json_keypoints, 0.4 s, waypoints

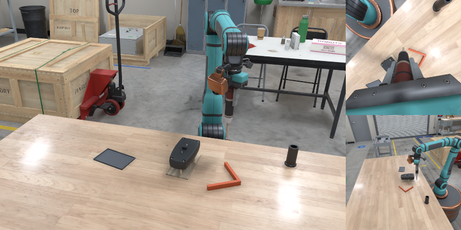R 460 111 270, -1 1 -100, 45 89 1, 33. Camera 1648 191 787, -87 -23 -44, -26 97 1
{"arm": {"points": [460.8, 109.7, 389.6, 448.2, 87.0, 269.4, 472.0, 134.5, 269.7]}}

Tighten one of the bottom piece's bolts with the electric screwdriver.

{"arm": {"points": [474.7, 10.2, 382.8, 469.8, 1.0, 262.9, 478.8, 19.1, 262.8]}}
